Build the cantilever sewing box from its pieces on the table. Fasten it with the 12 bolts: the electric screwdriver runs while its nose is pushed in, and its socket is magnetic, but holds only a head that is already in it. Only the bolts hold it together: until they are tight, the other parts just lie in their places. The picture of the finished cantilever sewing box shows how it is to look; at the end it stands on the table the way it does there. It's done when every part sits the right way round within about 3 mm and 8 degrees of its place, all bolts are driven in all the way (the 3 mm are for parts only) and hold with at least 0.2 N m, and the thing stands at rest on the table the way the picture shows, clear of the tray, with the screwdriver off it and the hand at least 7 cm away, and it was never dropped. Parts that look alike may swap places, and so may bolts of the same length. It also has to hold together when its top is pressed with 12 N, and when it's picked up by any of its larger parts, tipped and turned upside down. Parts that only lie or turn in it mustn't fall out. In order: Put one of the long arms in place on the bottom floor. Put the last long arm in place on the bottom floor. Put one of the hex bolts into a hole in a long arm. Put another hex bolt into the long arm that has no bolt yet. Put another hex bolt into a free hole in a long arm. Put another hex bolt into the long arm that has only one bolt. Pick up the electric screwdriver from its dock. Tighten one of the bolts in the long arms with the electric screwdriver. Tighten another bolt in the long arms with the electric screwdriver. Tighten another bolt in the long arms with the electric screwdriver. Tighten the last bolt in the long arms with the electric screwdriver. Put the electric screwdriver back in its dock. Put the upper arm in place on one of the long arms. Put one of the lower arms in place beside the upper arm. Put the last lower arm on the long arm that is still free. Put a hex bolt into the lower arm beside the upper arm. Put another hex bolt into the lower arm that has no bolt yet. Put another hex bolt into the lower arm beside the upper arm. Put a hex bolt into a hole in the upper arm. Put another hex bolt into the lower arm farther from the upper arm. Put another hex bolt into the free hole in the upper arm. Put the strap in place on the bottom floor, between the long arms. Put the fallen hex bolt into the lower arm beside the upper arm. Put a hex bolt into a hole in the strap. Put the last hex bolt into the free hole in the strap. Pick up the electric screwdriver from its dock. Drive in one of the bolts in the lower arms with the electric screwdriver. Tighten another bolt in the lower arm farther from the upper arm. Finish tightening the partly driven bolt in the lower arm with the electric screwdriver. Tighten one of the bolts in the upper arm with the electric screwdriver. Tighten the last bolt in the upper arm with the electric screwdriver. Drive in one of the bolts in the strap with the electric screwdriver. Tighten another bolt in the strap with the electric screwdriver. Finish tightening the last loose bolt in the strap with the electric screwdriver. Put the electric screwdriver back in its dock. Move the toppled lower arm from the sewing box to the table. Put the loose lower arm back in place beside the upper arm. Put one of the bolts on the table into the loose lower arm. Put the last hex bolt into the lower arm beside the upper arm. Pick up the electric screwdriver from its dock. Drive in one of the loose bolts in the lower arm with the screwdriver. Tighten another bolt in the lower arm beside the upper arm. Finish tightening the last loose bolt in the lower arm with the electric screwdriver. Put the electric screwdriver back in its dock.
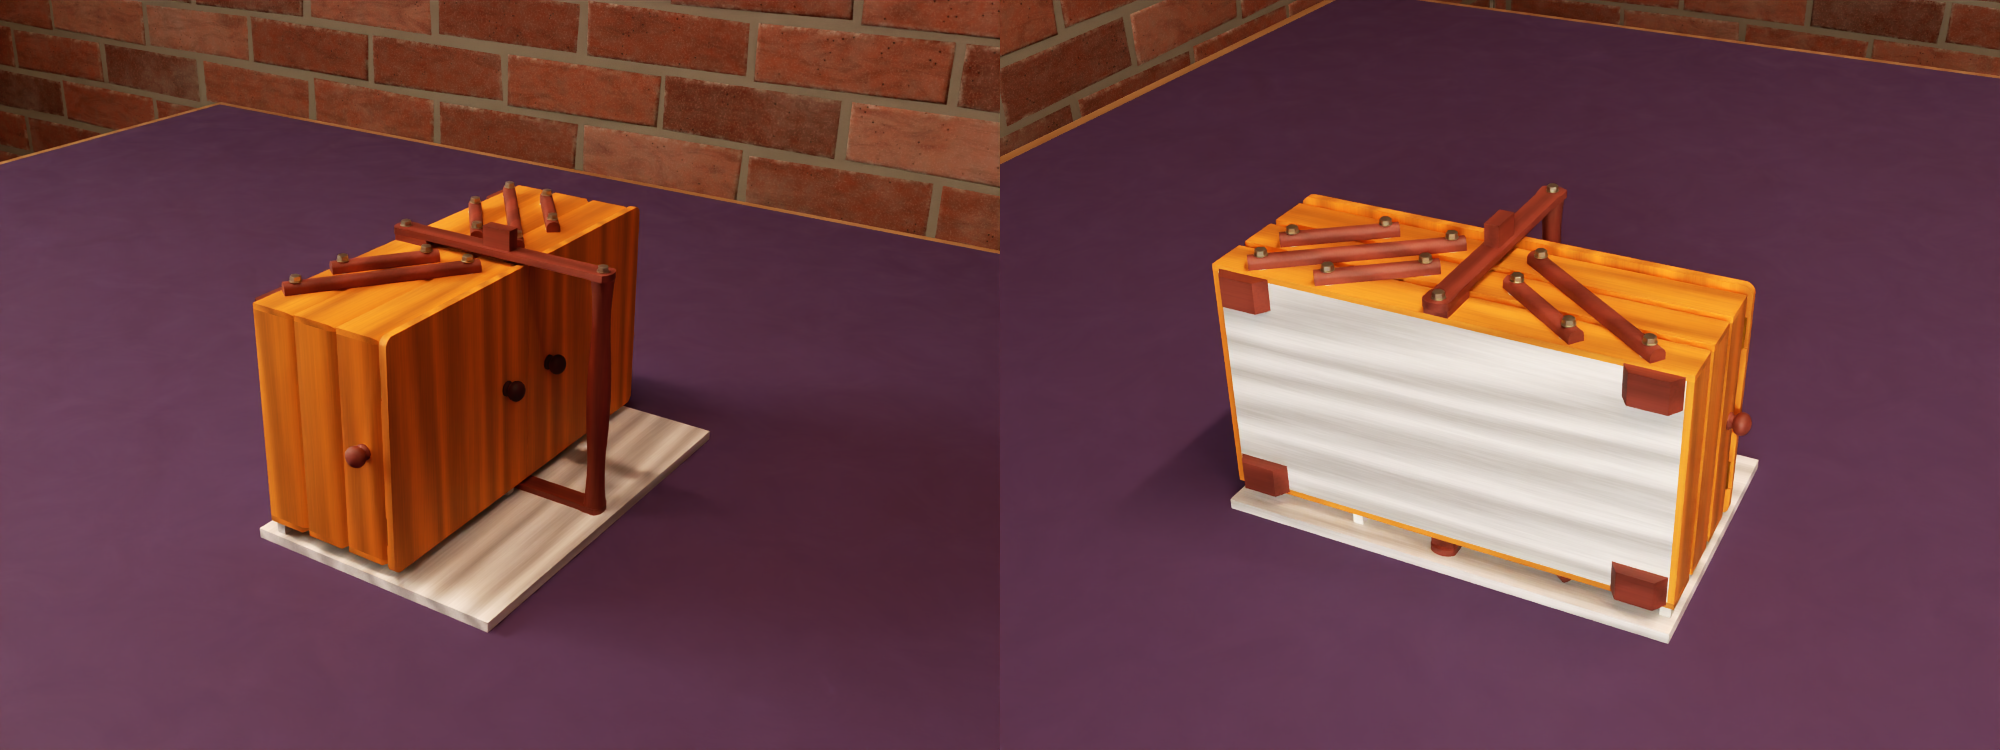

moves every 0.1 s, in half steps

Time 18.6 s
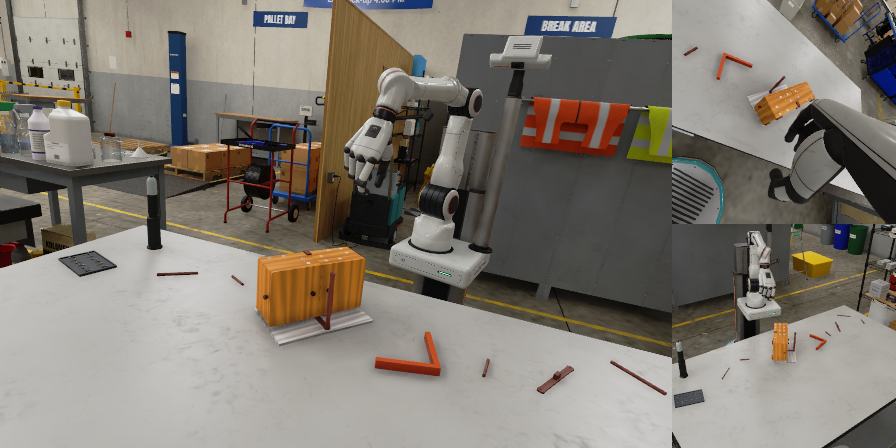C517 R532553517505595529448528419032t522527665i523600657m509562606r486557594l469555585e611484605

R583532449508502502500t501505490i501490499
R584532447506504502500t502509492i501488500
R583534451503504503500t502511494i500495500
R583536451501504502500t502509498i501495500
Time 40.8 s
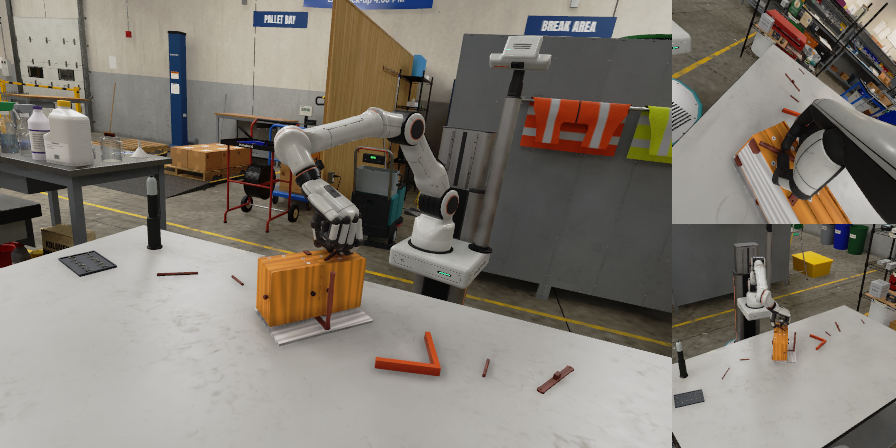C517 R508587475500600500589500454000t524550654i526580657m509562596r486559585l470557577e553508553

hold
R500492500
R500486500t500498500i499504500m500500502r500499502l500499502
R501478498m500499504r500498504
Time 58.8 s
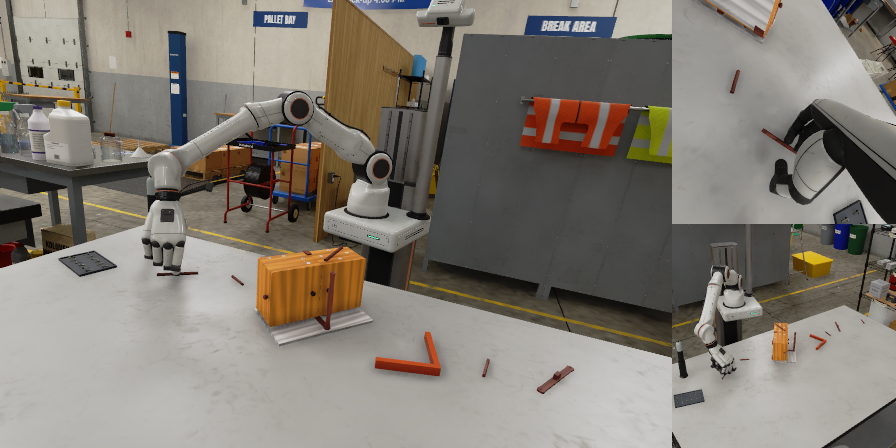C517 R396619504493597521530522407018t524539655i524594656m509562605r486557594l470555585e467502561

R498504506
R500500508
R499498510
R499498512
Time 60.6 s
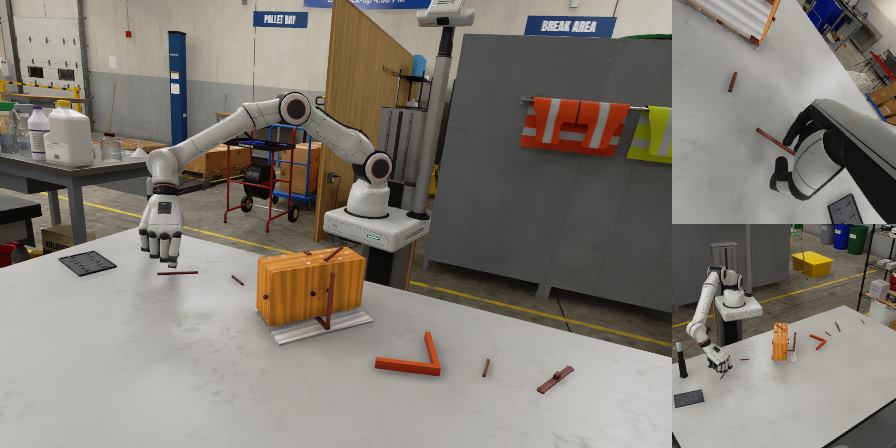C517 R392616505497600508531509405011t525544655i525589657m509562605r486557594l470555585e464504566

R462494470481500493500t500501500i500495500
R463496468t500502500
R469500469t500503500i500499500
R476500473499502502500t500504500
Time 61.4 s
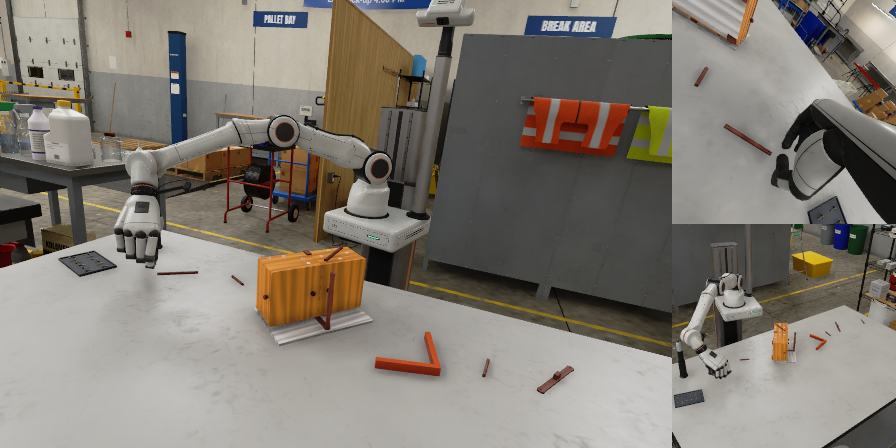C517 R382615496500600500531500405003t525548654i526583656m509562602r486557592l470556583e458520563

Rt500501501m500500503r500500503l500500503
Rl500500503
Ri500501500m500501502
hold
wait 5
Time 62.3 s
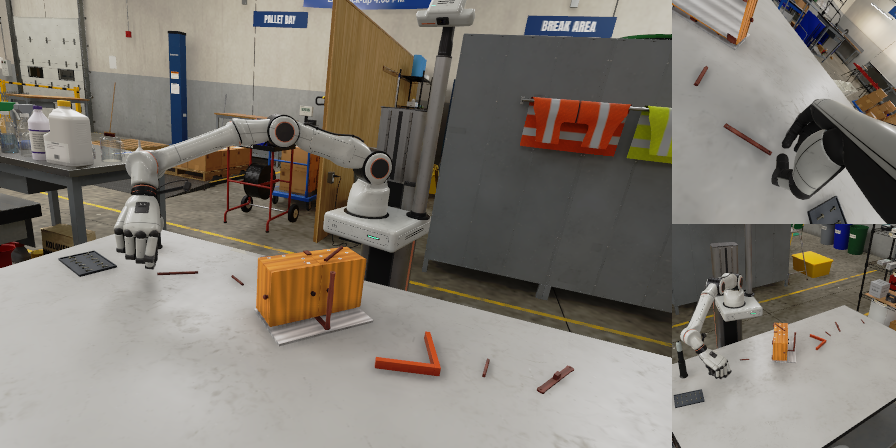C517 R381616496499600500531500405003t525549655i525585657m509562605r486557594l470556584e458520563

hold
R504498501
R515498504
R529498509
R540498512
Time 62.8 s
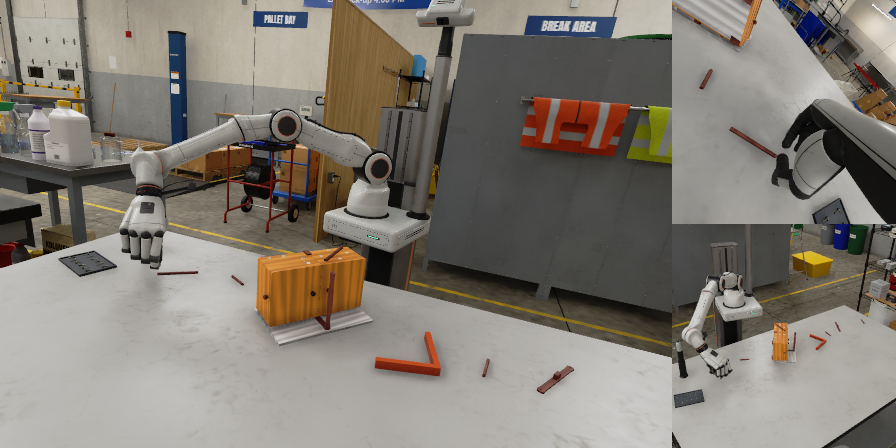C517 R384616497499600500531500405003t525549655i525585657m509562605r486557594l470556584e459515564

R546502514
R548506514
R546512514
R538516512
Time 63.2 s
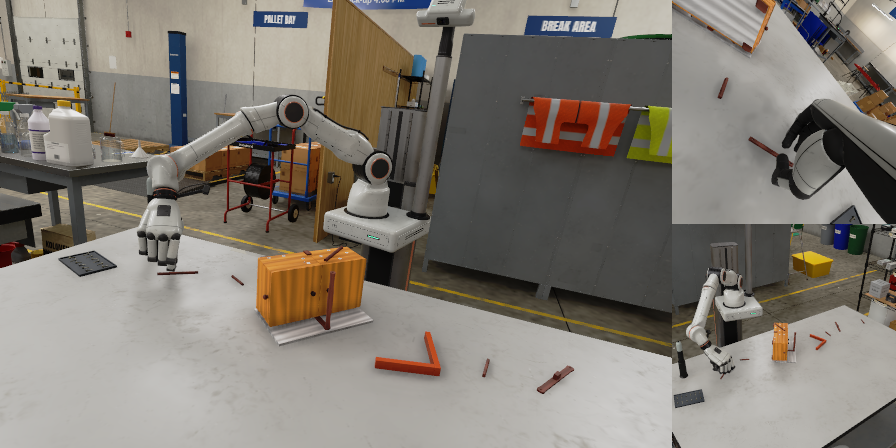C517 R395618500499600500531500405003t525549655i525585657m509562605r486557594l470556584e463505565

R529518509
R517516506
R510512503
R504510501
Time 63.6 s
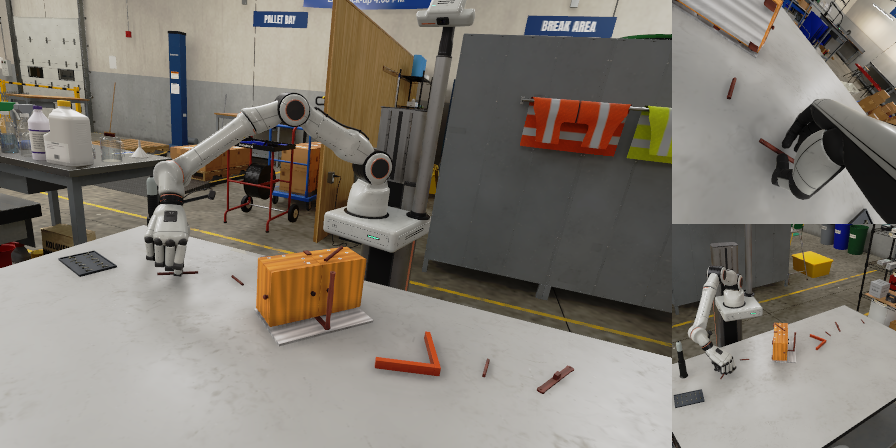C517 R398622501499600500531500405003t525549655i525585657m509562605r486557594l470556584e464503565

R502508501
hold
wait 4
Rt500503500i500497500
Rt500505500i501495500
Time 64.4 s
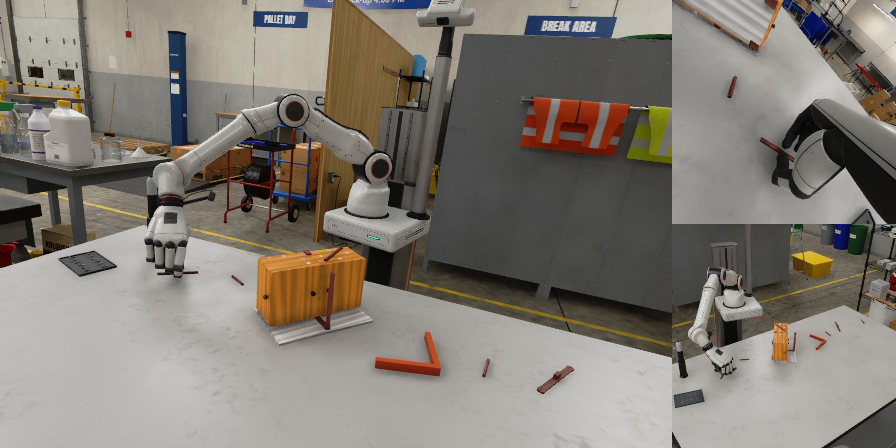C517 R398623501499600500531500405001t525551655i525583657m509562605r486557594l470556584e464504565

hold
Rt500504500i501495500
Rt500503500i500495500
Rt500503500i500495500
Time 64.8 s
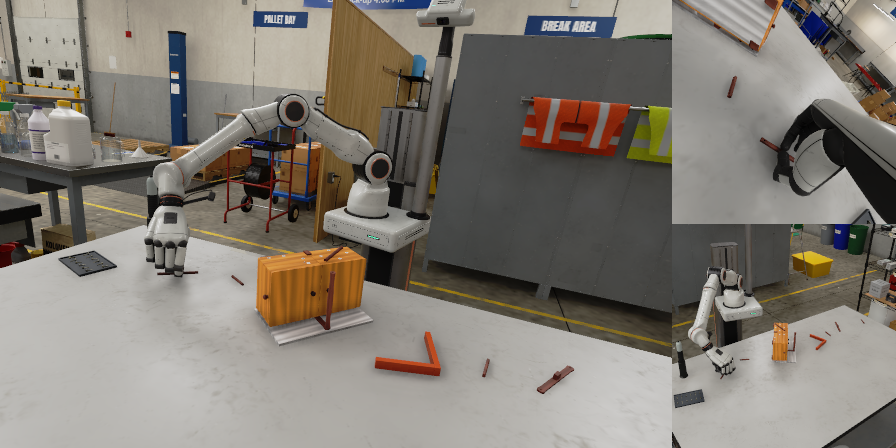C517 R398623501499600500531500405000t525555655i526578657m509562605r486557594l470556584e464504565

Rt500499499i500499499
Rt500502498i500498498m500500498r500500498l500500498
Rm500500495r500500496l500500496
Rt500503499i500497499r500500496
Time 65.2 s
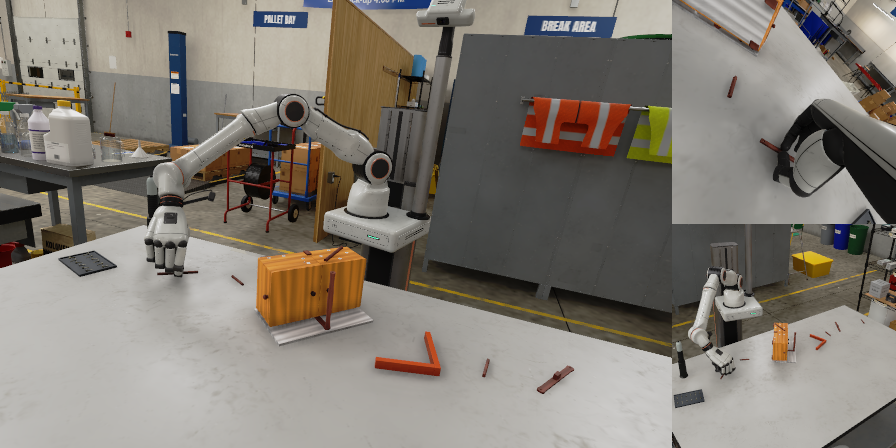C517 R398623501499600500531500405000t524554655i526578657m509562602r486557591l469556582e464504565

Rm500500495r500500496l501501496
Rm500500496r500501496l501501497
Rm500500496l500501497
Rr500501497
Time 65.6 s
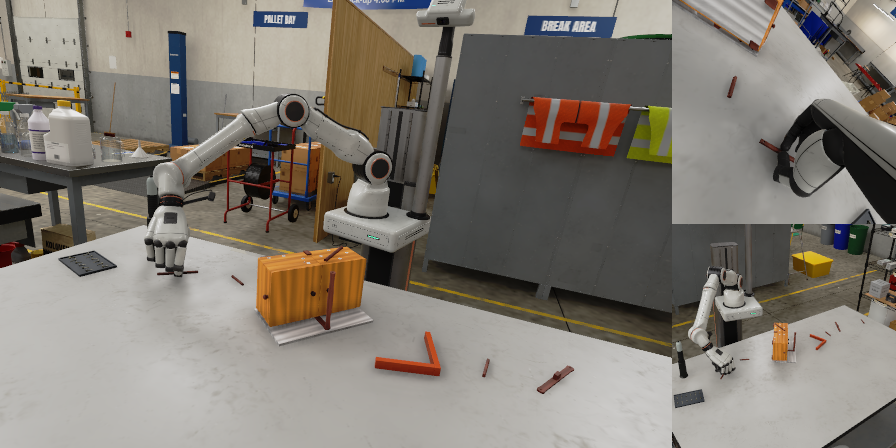C517 R398623501499600500531500405000t524554655i526577657m509562597r486558587l470557578e464504565

Rr499501498
hold
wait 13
R502486501
R502468501501502498500
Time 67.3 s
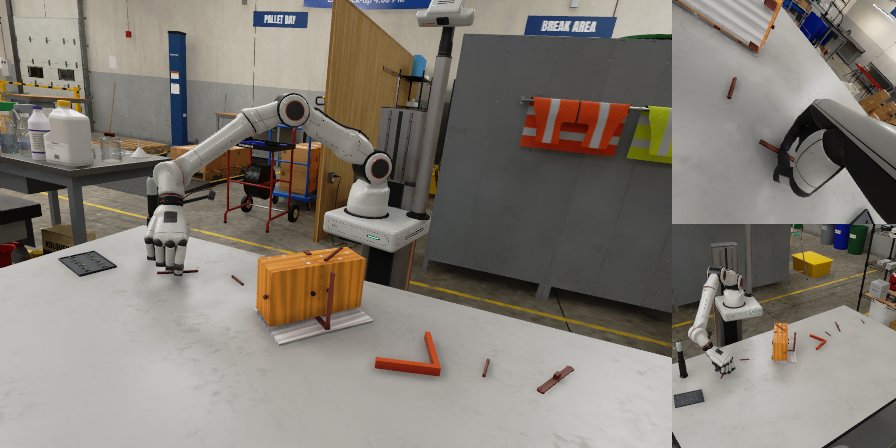C517 R398622501499600500531500405000t524554655i526577657m509562596r486558585l469557577e464504565

R504458493506510493500
R507462481512520487500
R510468476515526483500
R512470478517526482500
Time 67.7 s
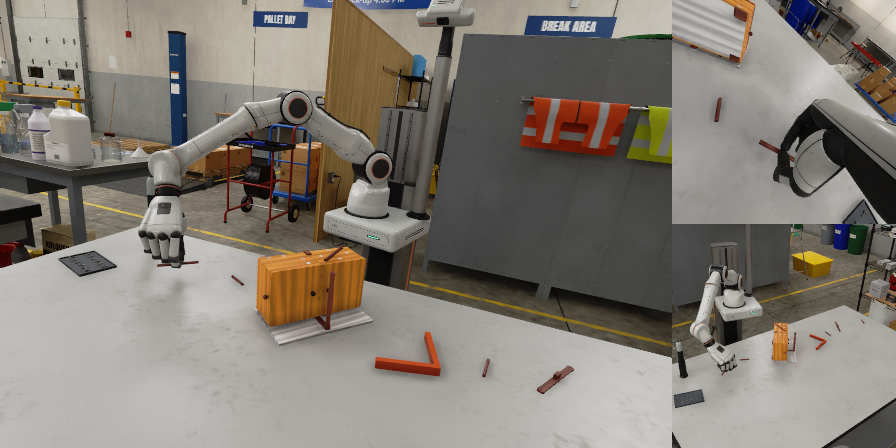C517 R400614498509599507518505402000t524554655i526577657m509562596r486558585l469557577e466502564

R512470478519526484500
R514470479518528486500
R516470479519528489500
R518470480519528489500
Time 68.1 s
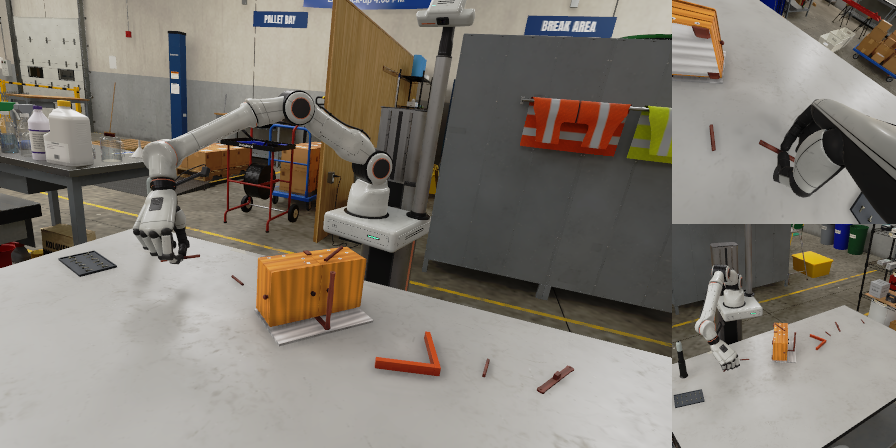C517 R403607493525595519496520402000t524554655i526577657m509562596r486558585l469557577e468501560

R518472480521528491500
R520472480520526493500
R522472479520528493500
R522472479522528495500
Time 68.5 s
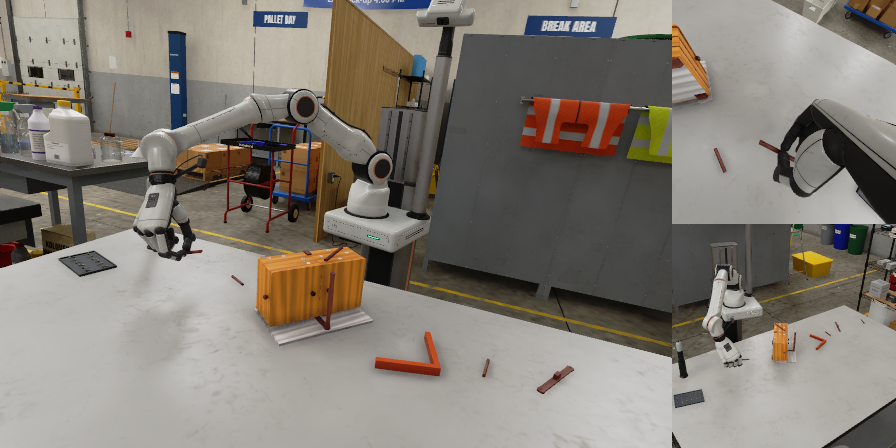C517 R408601489536589527477536410000t524554655i526577657m509562596r486558585l469557577e471500556

R521474481522528495500
R523474481521530497500
R521474481521530499500
R521472481520528501500
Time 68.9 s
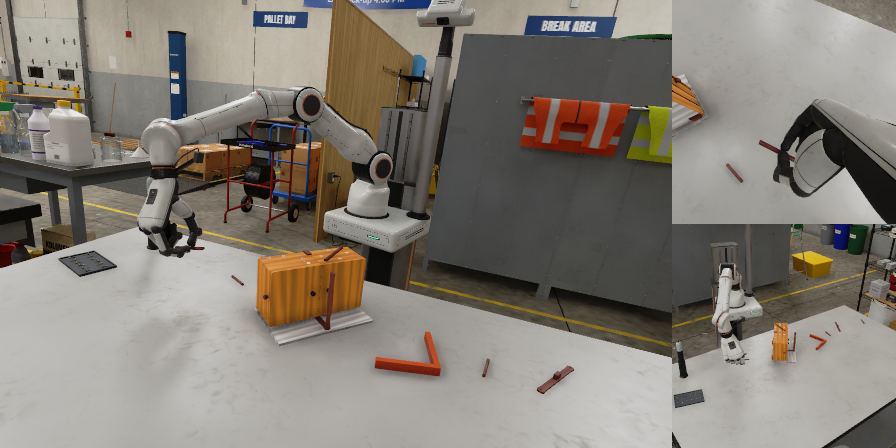C517 R412597485544585531461549422000t524554655i526577657m509562596r486558585l469557577e475498552

R521474483520528503500
R523474481519530505500
R525474484519530505500
R525474484519530505500
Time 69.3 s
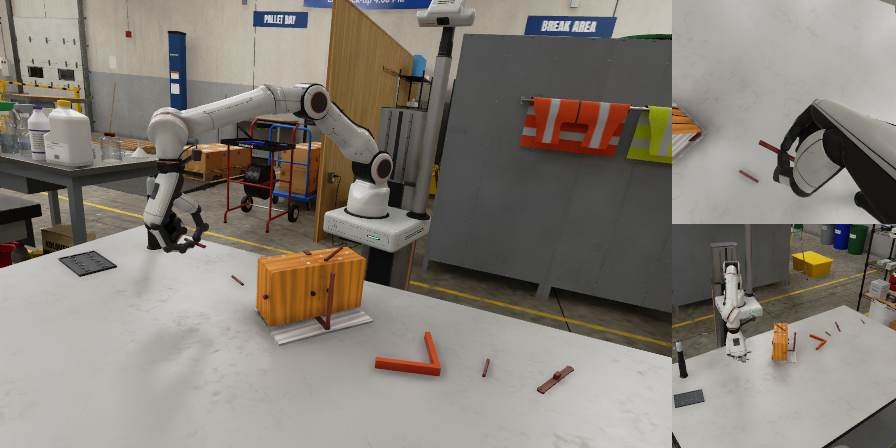C517 R417591481549581532443558441000t524554655i526577657m509562596r486558585l469557577e479496549

R524474486519530507500
R526476486518530509500
R527476484518530511500
R527478484516528510500
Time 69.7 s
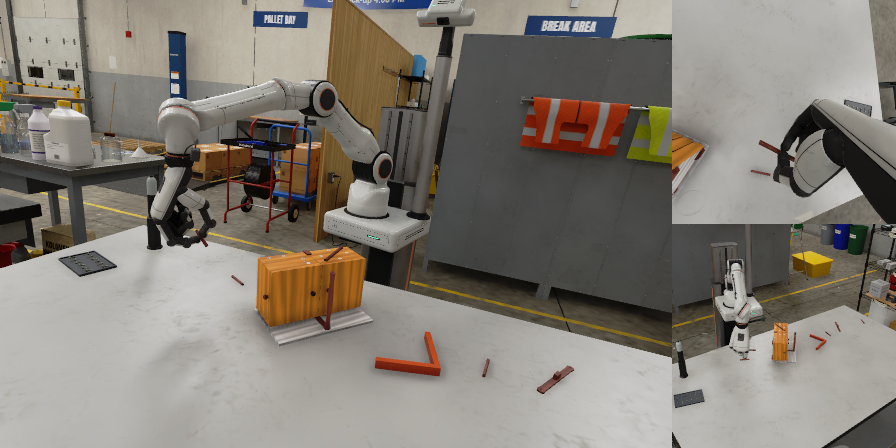C517 R423585477551580530426559468000t524554655i526577657m509562596r486558585l469557577e485493545

R526478486514528510500
R528478489516530510500
R528478489513532512500
R530480487513530514500
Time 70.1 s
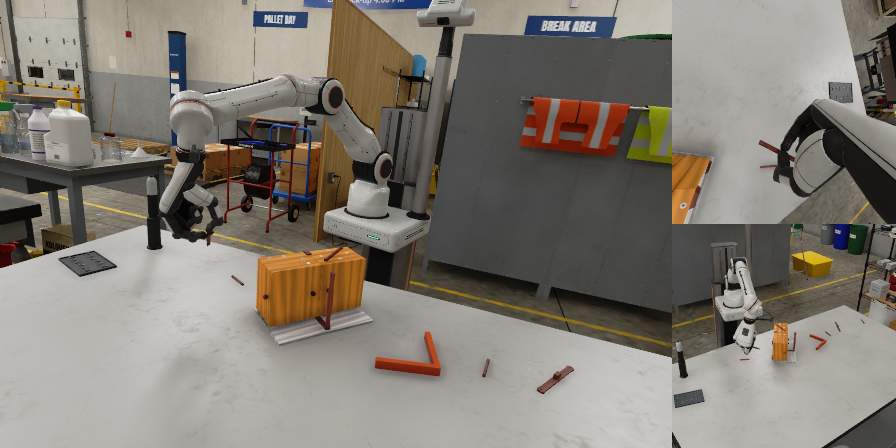C517 R428582475551582526417555490000t524554655i526577657m509562596r486558585l469557577e490491543

R530480487513530514500
R530484487511530513500
R530484489509530513500
R532486490509532513500
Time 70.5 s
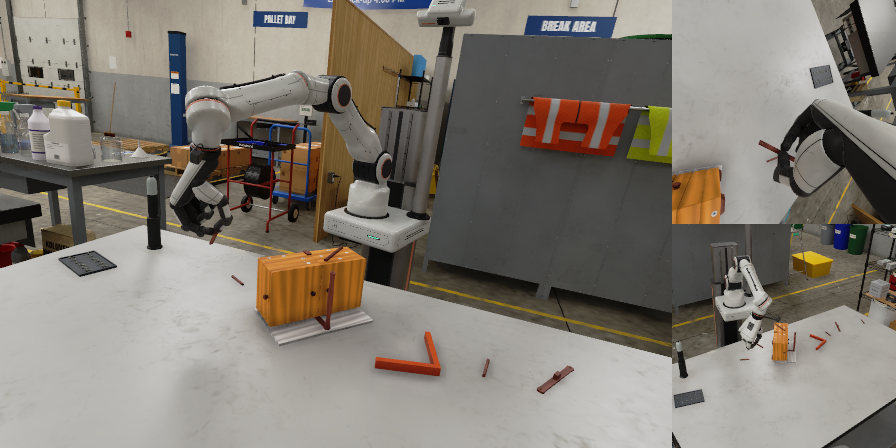C517 R435577471547586519412544518000t524554655i526577657m509562596r486558585l469557577e495490540

R531486492509532513500
R532488490509532513500
R532488490507532512500
R533490492507530512500
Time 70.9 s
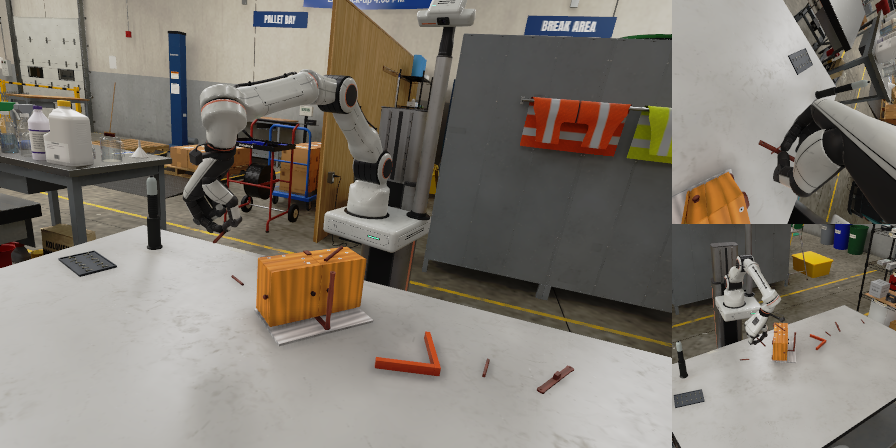C517 R440575468542590513415535540000t524554655i526577657m509562596r486558585l469557577e499489538

R533492492507532514500
R533494492505532514500
R535494493505532512500
R534494494505532512500t501503499
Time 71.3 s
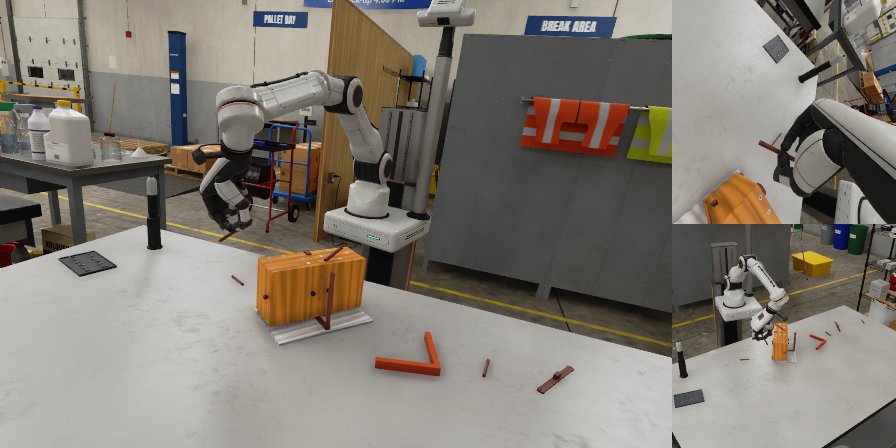C517 R448574466533594505426522564000t524554655i526577657m509562596r486558585l469557577e503489535

R534498494503532511500
R536498495503534511500
R538498495503534511500t501503498
R538500495503532511500
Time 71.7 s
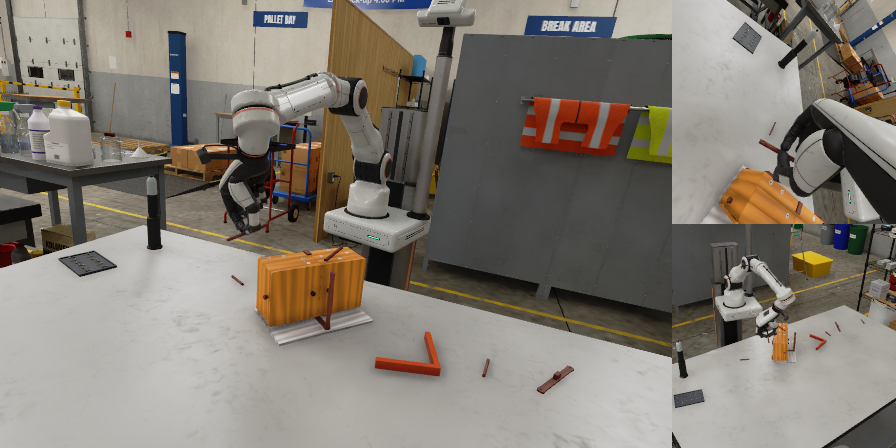C517 R455574464526597500442516580000t524554655i526577657m509562596r486558585l469557577e506490533

R538502495503532511500
R540504496503534511500
R540506496504534509500
R542506496504534509500
